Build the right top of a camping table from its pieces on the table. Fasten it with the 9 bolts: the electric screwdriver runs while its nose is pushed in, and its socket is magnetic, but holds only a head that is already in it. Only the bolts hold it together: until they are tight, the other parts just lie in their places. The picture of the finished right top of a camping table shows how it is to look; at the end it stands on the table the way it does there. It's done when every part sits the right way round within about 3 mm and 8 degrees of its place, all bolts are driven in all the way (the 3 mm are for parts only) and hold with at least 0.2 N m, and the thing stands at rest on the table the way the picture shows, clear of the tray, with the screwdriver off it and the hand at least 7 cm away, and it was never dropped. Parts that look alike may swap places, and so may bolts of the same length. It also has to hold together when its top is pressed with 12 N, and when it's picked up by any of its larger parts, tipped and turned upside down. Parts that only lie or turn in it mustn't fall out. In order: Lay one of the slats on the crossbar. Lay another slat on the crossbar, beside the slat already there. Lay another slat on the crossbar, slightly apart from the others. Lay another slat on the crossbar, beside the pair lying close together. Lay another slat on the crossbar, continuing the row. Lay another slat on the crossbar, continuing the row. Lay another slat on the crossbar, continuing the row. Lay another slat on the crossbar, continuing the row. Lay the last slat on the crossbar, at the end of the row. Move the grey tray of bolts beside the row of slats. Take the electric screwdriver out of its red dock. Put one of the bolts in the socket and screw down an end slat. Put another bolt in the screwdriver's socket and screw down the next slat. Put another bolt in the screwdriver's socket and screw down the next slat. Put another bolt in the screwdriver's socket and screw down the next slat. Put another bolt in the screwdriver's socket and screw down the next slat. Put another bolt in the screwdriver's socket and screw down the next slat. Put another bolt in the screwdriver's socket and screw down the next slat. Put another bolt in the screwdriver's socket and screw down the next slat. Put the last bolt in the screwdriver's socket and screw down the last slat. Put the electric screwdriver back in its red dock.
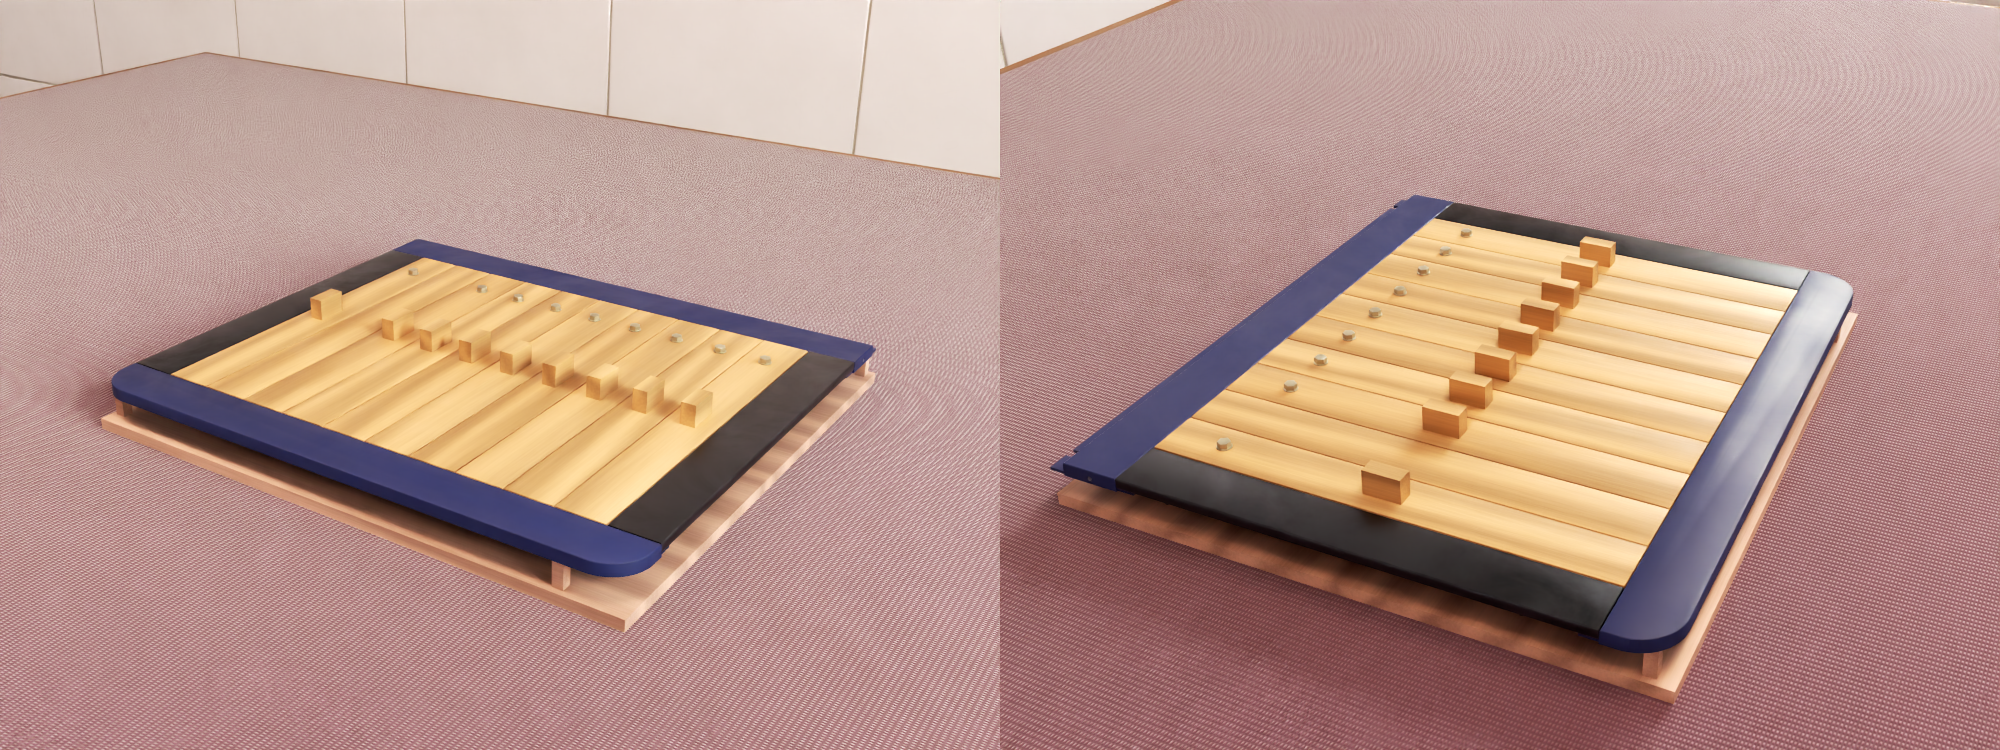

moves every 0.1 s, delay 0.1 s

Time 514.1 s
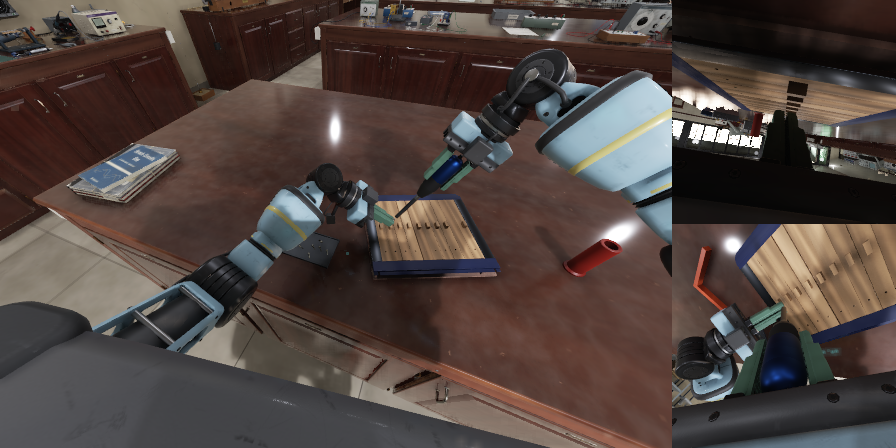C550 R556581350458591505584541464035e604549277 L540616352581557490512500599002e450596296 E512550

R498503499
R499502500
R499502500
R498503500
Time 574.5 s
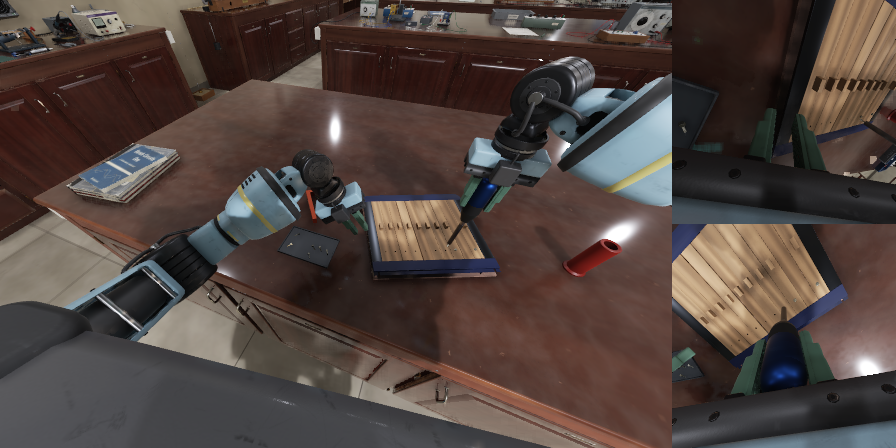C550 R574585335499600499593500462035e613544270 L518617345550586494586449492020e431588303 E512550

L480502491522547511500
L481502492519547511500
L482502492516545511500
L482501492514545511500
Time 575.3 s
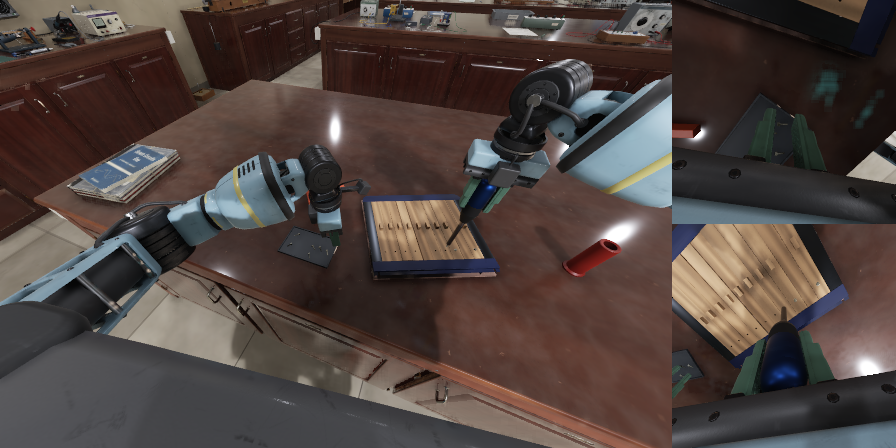C550 R574585336499600499593500462035e613544271 L501619339512599498498498400020e425576309 E512550

L489511496502527507500
L495514498501514504500
L498513499500506502500
L500509500
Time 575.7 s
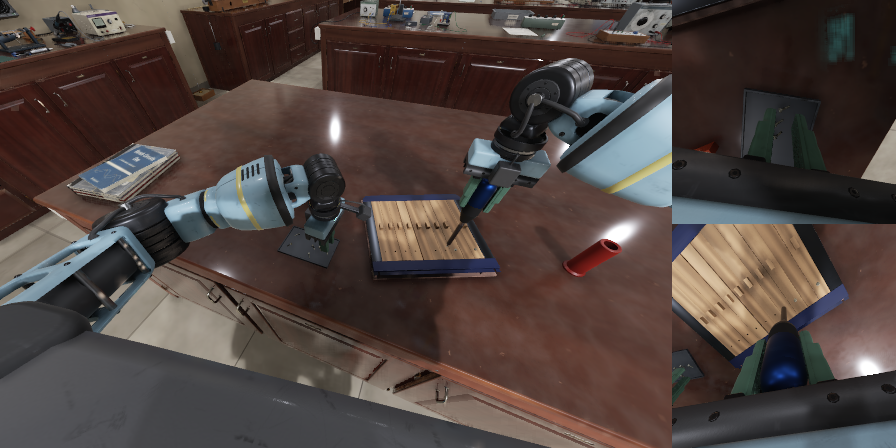C550 R574585336499600499593501462035e613544270 L496623337500600500456500410020e424573310 E512550

L500504500
L500501500
hold
hold
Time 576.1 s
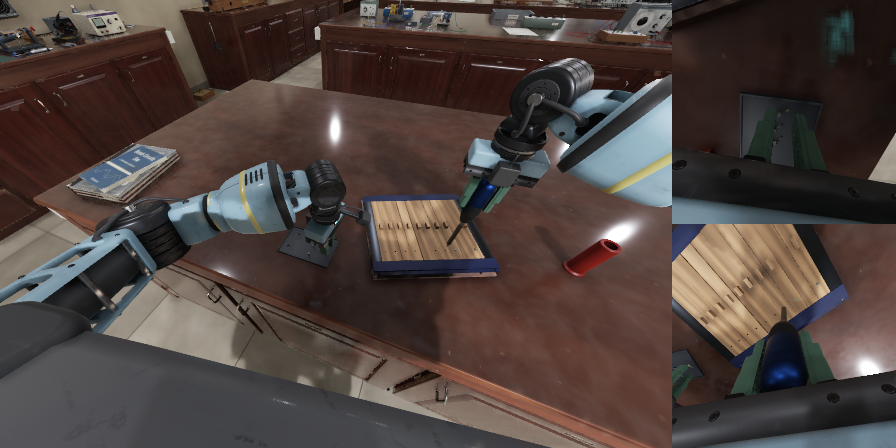C550 R574585336499600499593501462035e613544270 L496625337499600500455500411020e424574310 E512550

hold
hold
hold
hold
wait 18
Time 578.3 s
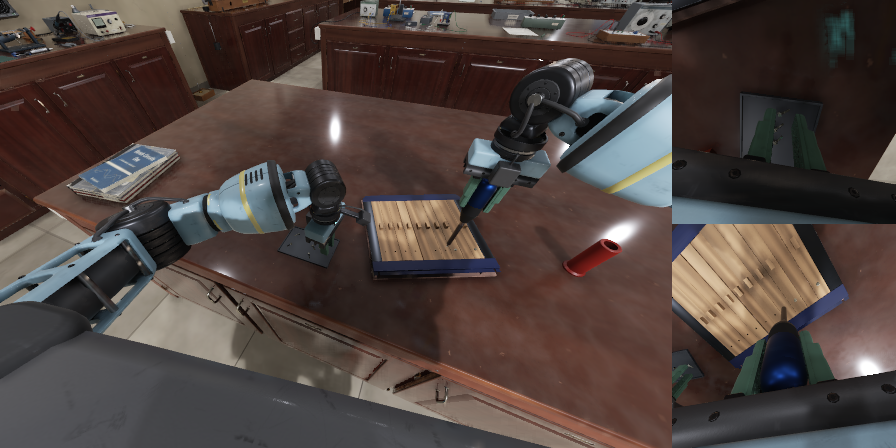C550 R574585336499600499593501462035e613544270 L496625337500600500455500411020e424574310 E512550

hold
hold
hold
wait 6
R500500500 L499503500501499500500
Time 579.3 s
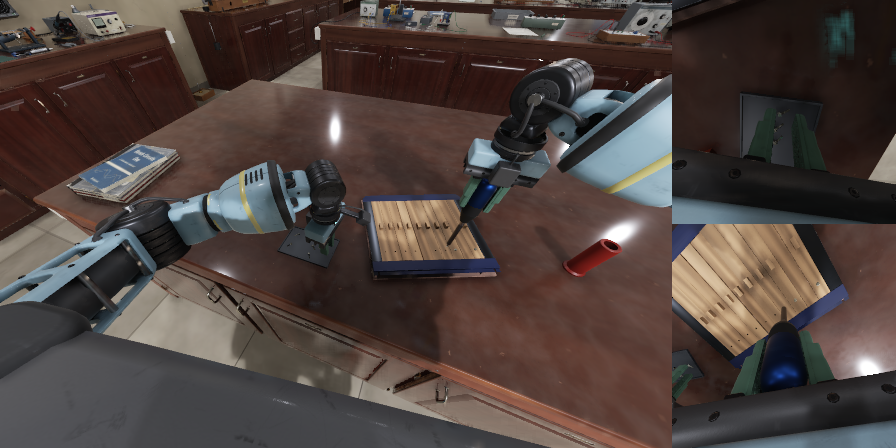C550 R574585336499600499593501462035e613544270 L496625337500600500455500411020e424574310 E512550

R500501499 L498506500501498500500
R500502498e502498499 L498509500500498499500
R500502497 L499511501500498499500
R500502498 L499510501
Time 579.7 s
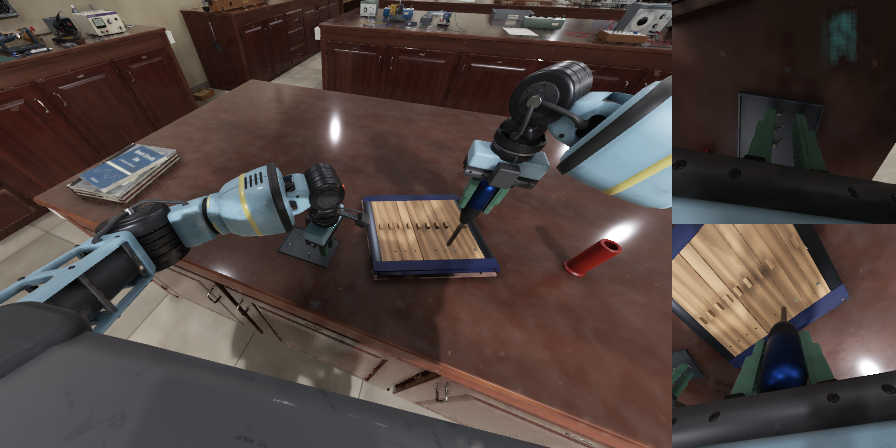C550 R574586335499600499593501463035e614544270 L495627337500600500457500410020e423575309 E512550

R499502499 L500506500
R499502499
R500501499 L500501500
R500501500
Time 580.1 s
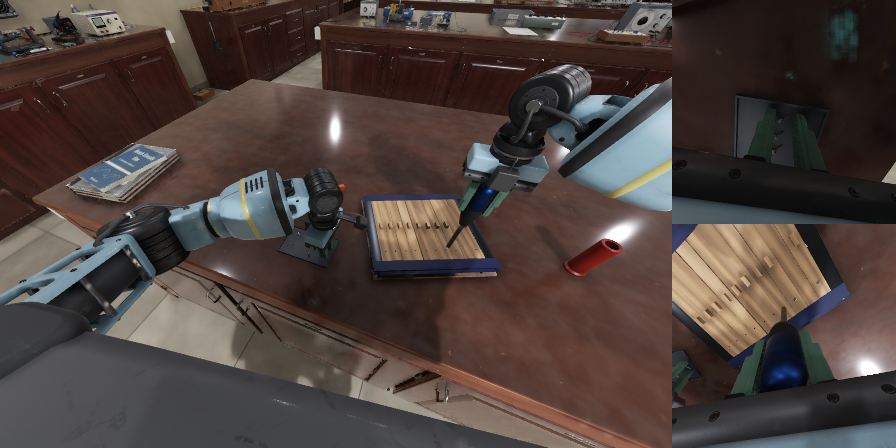C550 R574587334499600499593501462035e614544270 L495630337500600501458501409019e423577308 E512550

R500501500 L500502500500500500495
R500501500
R500501500
L500502500500500500496
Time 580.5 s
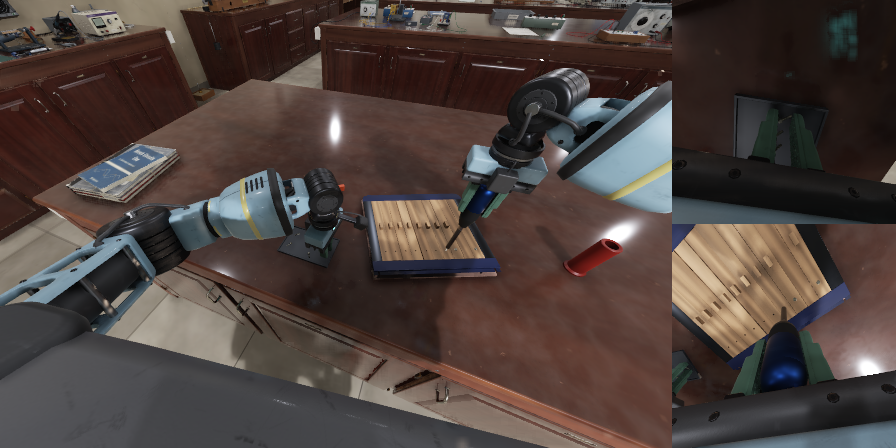C550 R574587334499600499593501462035e614545270 L495630337500600500458500409015e423577309 E512550

R500500501
L500502501501500500497
hold
L500502501500500500497
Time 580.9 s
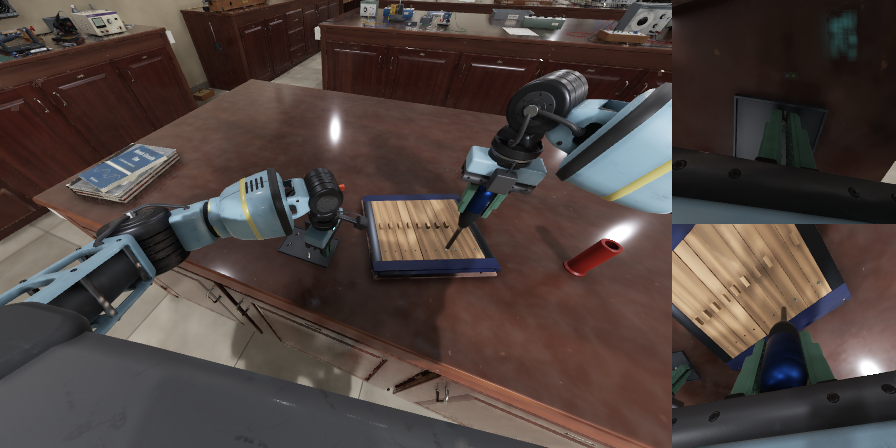C550 R574588334499600499593501462035e614545270 L495630337500600501458501409007e423577309 E512550

hold
R500499500
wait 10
L500501500
L500499500
L499497501
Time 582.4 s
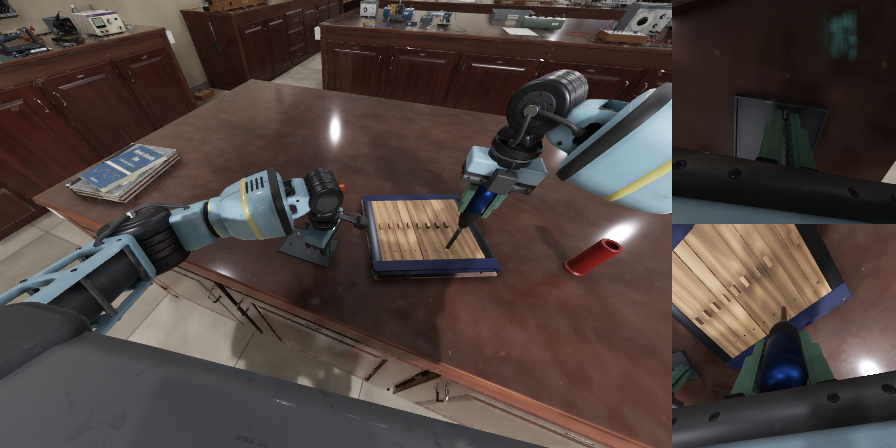C550 R574588334499600499593501462035e614545270 L495630337500600500457500409006e423577309 E512550

R500500500 L494494501
L488493502
R500501500 L479495504
R500501500 L472498505
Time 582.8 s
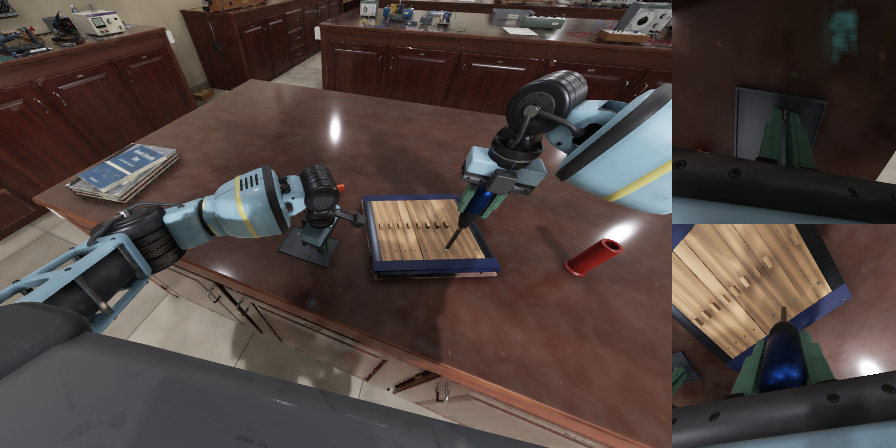C550 R574588334499600499593501462035e614545270 L492628337500600501457501409006e421576308 E512550

R500502500 L469500505
R500502500 L471500505e477494493
R500503500 L479502504
R500505500 L486506502
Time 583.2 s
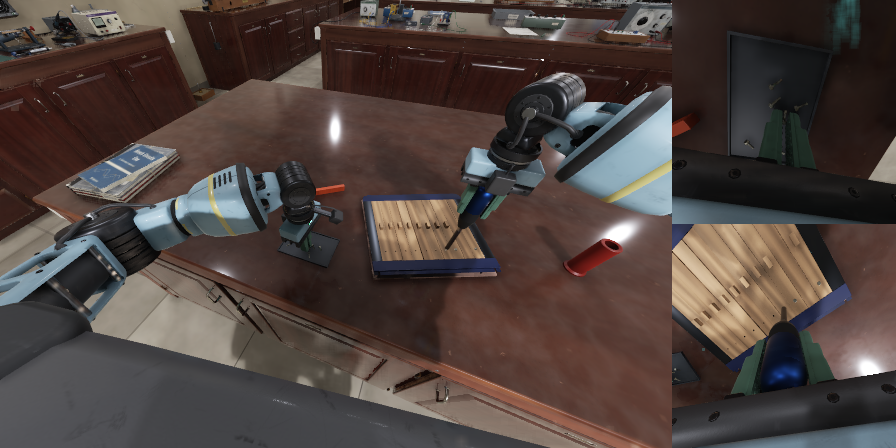C550 R574589335499600499593501462035e614545270 L480628340500600501457501409006e411575306 E512550

L493508500
R500504500 L498505501
L501503501
R500504500 L501502500500500500513
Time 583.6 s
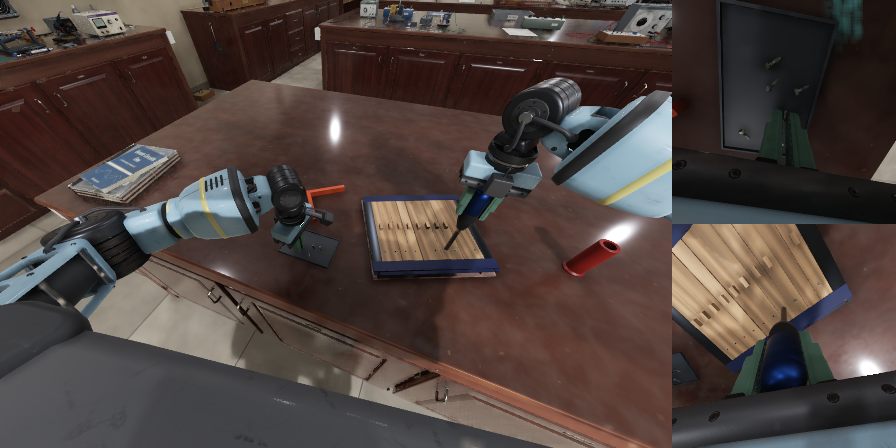C550 R574590335499600499593501462035e614546270 L476630341500600501458501409006e408575305 E512550

hold
L500501500
hold
R501504500
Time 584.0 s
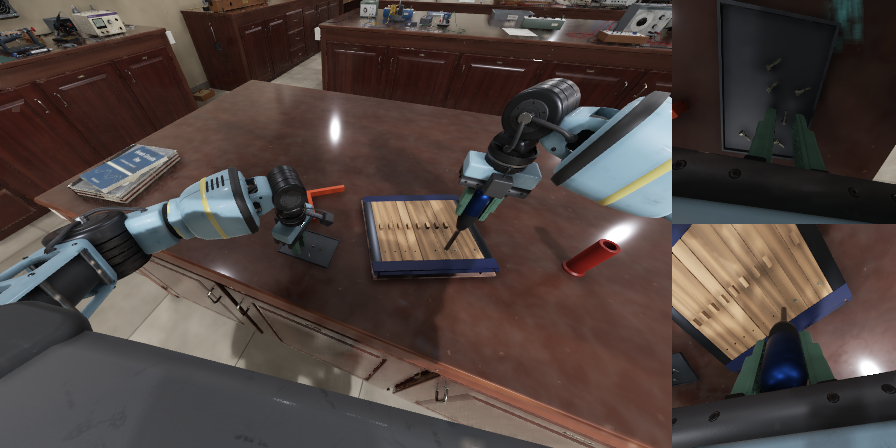C550 R574591335499600499593500462035e614546270 L477631341500600501458501409019e408575305 E512550

L500500500
R500504500 L500498500
L502493499
R500504500 L505488498
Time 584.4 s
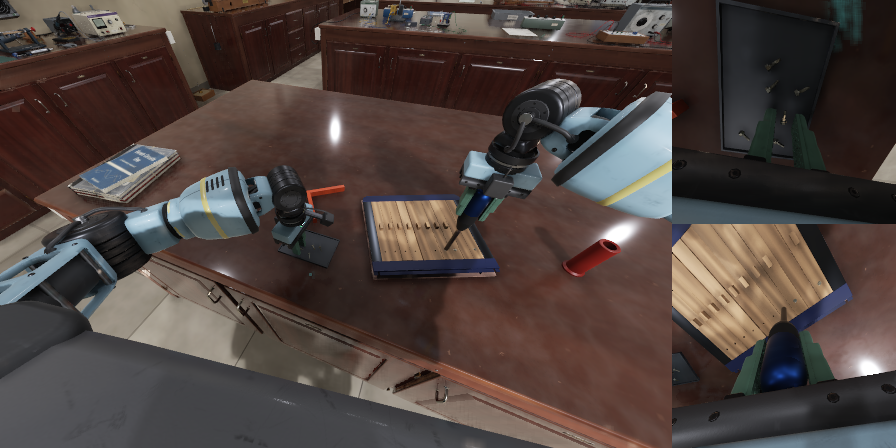C550 R574591335499600499593501462035e614546270 L477630341500600501457501409019e408575305 E512550

R500505500 L508488497
L509492497
L506496498
hold
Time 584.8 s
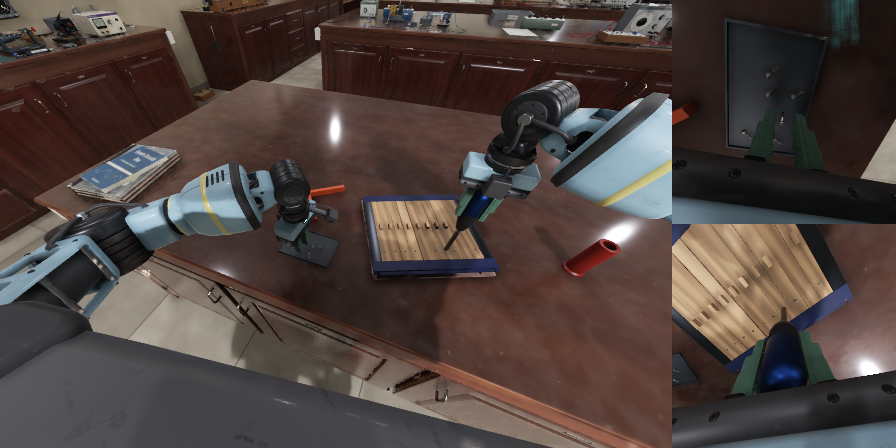C550 R574591335499600499593501463035e614546270 L479626340500600501457501409019e410574306 E512550

hold
R500505500
hold
hold
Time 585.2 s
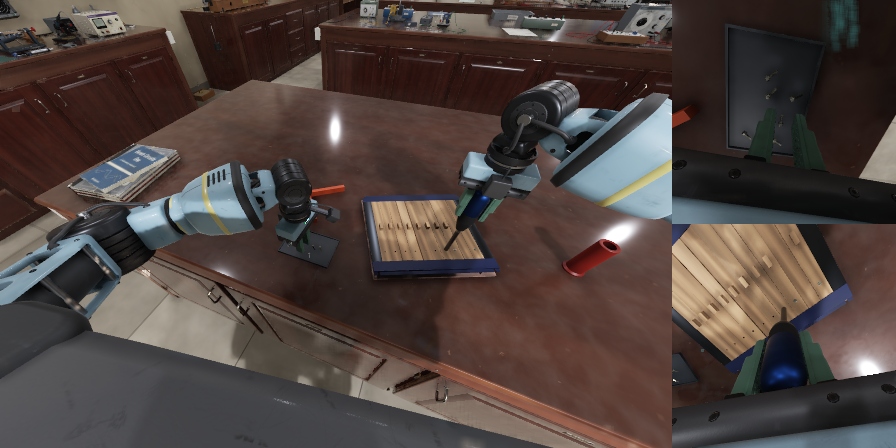C550 R574591335499600499593500462035e614546270 L480625339500600501458501409019e410574306 E512550

hold
hold
hold
R500505500
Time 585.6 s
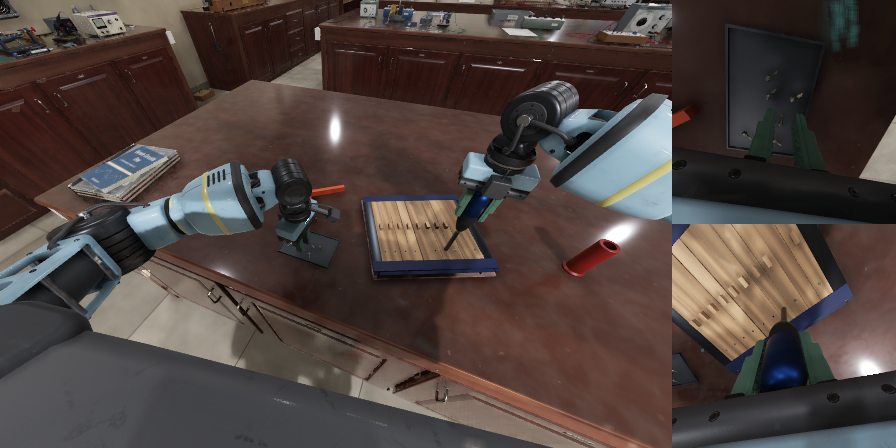C550 R574591335499600499593500463035e614546270 L480625339500600501458501409019e410574306 E512550

hold
hold
hold
R500505500
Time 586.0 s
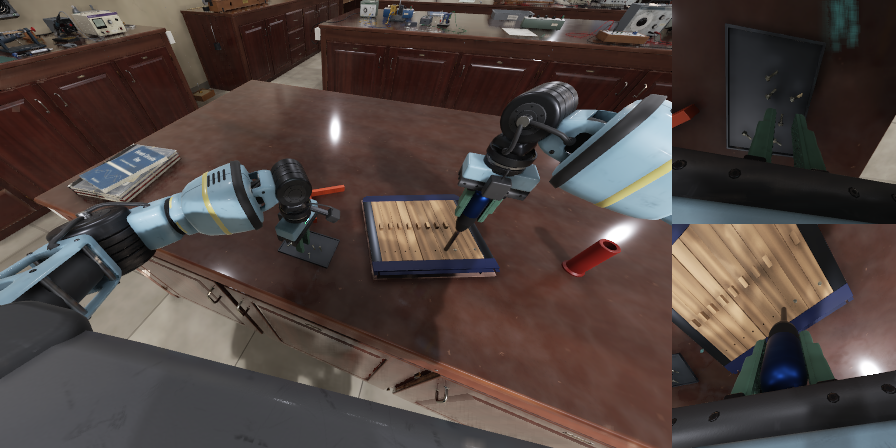C550 R574591335499600499593500463035e614546270 L480625339500600501458501409019e410574306 E512550

hold
hold
R500505500
hold
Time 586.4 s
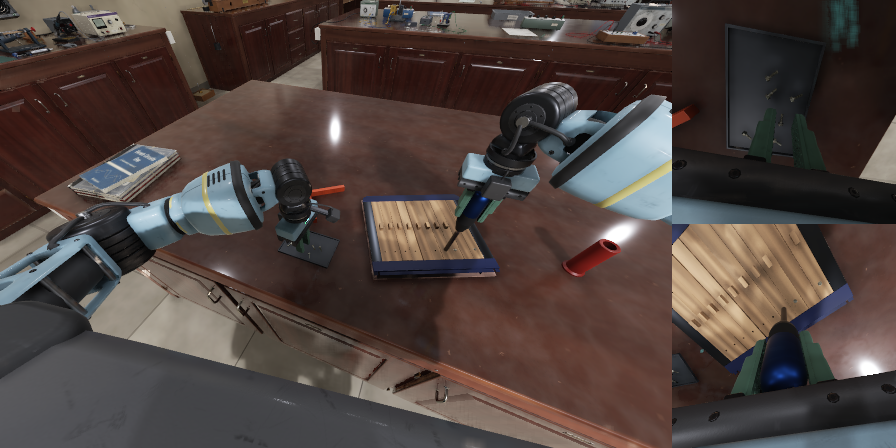C550 R574592335499600499593500462035e614547270 L480625339500600501458501409019e410574306 E512550

hold
hold
hold
hold
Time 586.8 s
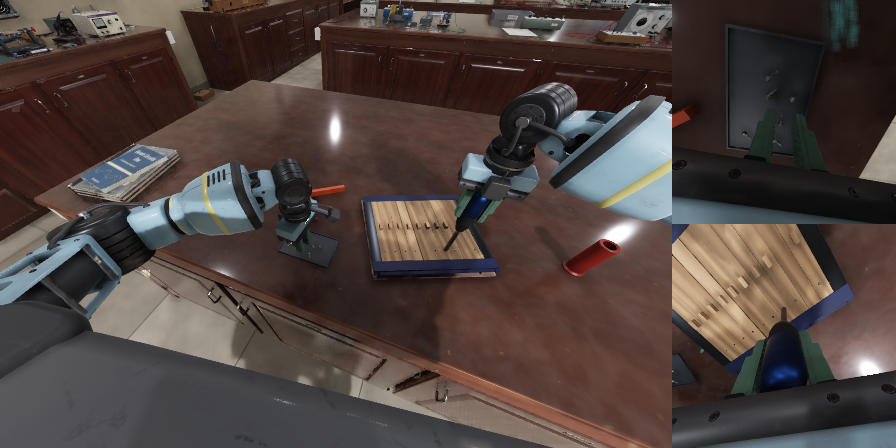C550 R574592335499600500593500463035e614547270 L480625339500600501458501409019e410574306 E512550

R500504501500501500500
hold
hold
hold
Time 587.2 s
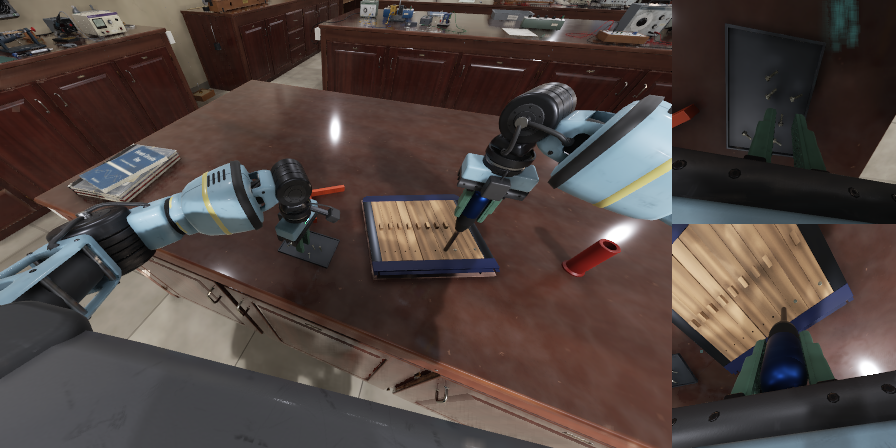C550 R574592335500600499593500463035e614547270 L480625339500600501458501409019e410574306 E512550

hold
hold
hold
hold
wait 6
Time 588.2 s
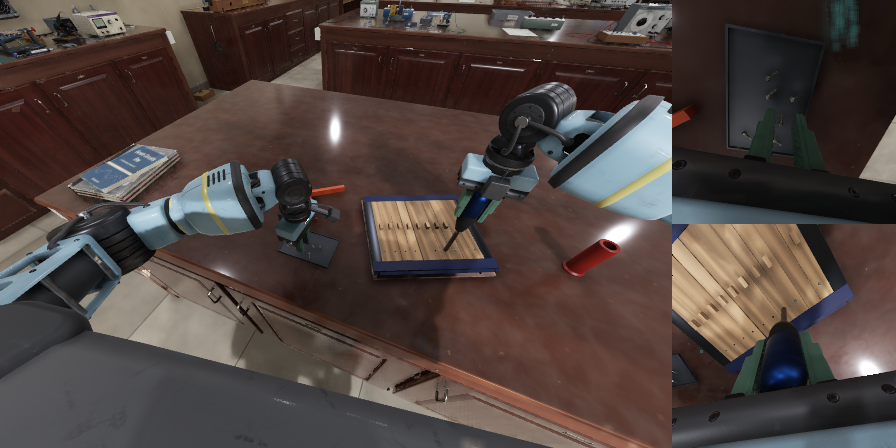C550 R574592335500600499593500463035e614547270 L480625339500600501458501409019e410574306 E512550

hold
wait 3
L500500501500500500495
L500503501500498500500
R501503500 L499506501500497500495
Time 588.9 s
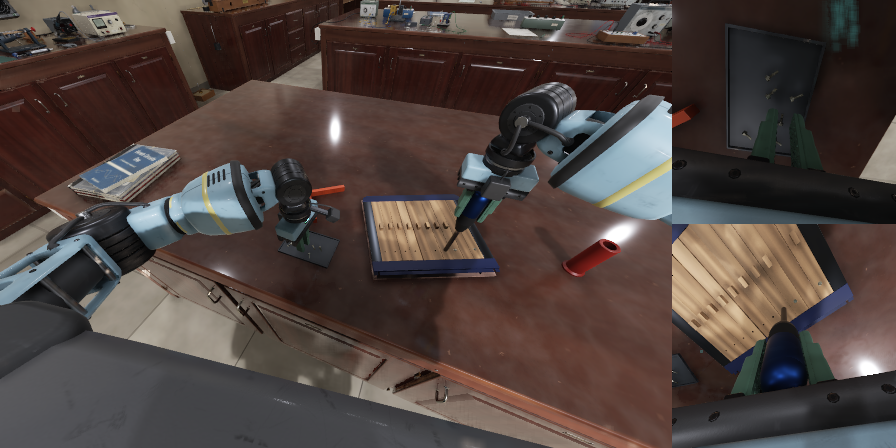C550 R574592335500600499593500463035e614547270 L480626339500600501458501409014e410574306 E512550

R501501500 L499509501500496500500
R501499500500499500500 L499511501500496500500
R500499500500498500500 L500510501500497500500
R500498501500497500500 L500507501
